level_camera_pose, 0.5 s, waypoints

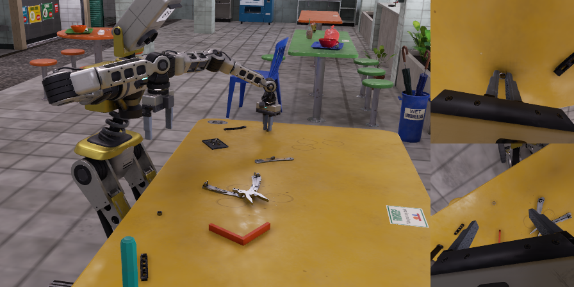R -168 484 1464, 0 100 0, 43 0 90, 110. L 260 730 2263, 0 100 0, -76 0 65, 15. Base. Camera 747, 0 34 94, 100 -1 0
R458621616500600500543500590110 L565682816500600500424500565015 B500500500

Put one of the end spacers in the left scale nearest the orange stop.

R459622617498600503546498589110 L564677814498600498424500565000
